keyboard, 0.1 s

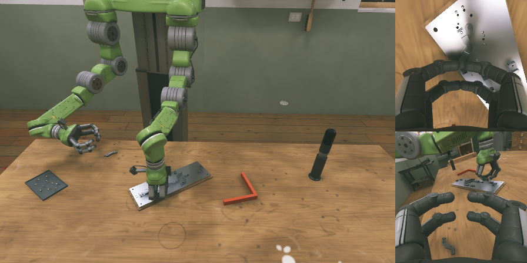R -402 585 818, 98 12 -18, -20 25 -95, 18, tips 18 -17 131, 18 17 131, -18 17 131, -18 -17 131. L -129 692 632, 3 100 2, 1 -2 100, 5, tips 18 11 131, 18 -9 131, -18 -6 129, -18 6 129. Base. Camera 717, 1 55 84, 100 -1 0

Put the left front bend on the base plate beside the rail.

L> x5
